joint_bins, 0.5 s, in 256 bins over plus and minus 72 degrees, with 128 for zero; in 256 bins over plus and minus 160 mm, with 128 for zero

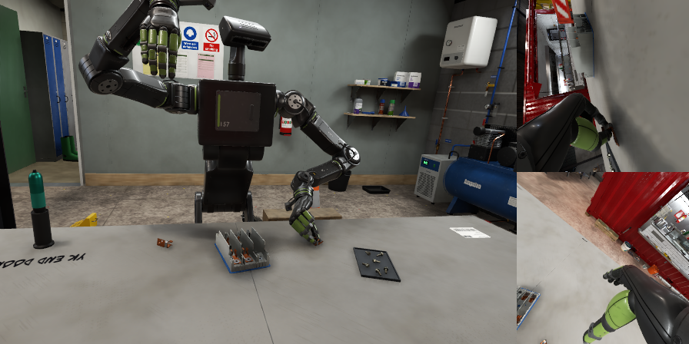R joints 102 39 -54 91 -110 109 -137, 515 -215 469, 0 0 -100, 100 0 0, 96, tips 15 -12 123, 21 106 124, 4 106 125, -13 107 122, -28 104 102. L joints 16 51 -59 120 -22 -49 8, 449 195 20, 71 41 -57, -50 87 -1, 0, tips 16 -35 124, 17 -53 126, 6 -45 63, -10 -43 56, -22 -42 51. Torso joints 400. Base. Camera 1237 -176 441, -94 22 -25, 21 98 6

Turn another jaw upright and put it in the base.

128 128 128 128 128 128 128 255 128 128 128 128 128 128 128 128 128 128 128 128 128 128 128 128 128 128 129 128 127 128 0 128 128 128 128 128 128 128 128 128 128 128 128 128 128 128 128 128 128 128
